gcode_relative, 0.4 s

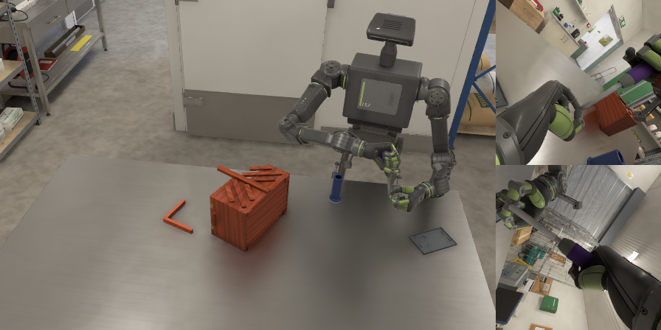R 548 131 1061, 72 68 -11, -67 73 12, 0, tips 35 63 103, 20 36 69, 5 35 69, -9 32 64, -21 37 55. L 480 119 893, 14 -99 -8, -99 -14 4, 0, tips 18 -41 105, 19 -54 107, 7 -45 62, -10 -43 56, -22 -42 51. Base. Camera 1996 96 2090, -76 -27 -60, -34 94 1

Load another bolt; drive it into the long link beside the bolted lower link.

T1 M100 (little) -1.0 1.4 -0.1
T2 G91 G1 X0.0 Y-0.3 Z0.5
